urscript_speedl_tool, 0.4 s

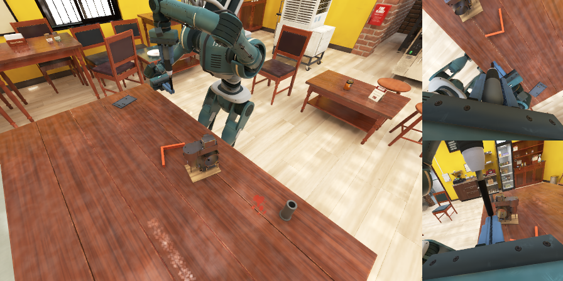R -201 497 873, 65 16 -74, -75 0 -66, 2. L -195 335 864, 0 100 -1, -98 0 20, 30. Base. Camera 766, 0 70 72, 100 -1 0

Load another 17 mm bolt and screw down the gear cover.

speedl(in_tool([0.000, -0.001, -0.001, 0.00, 0.00, 0.00]), a=5) # right
rq_move(255) # right
speedl(in_tool([-0.001, 0.004, -0.001, -0.02, -0.01, 1.69]), a=5) # left
rq_move(254) # left
set_base([0.000, 0.000, 0.000])
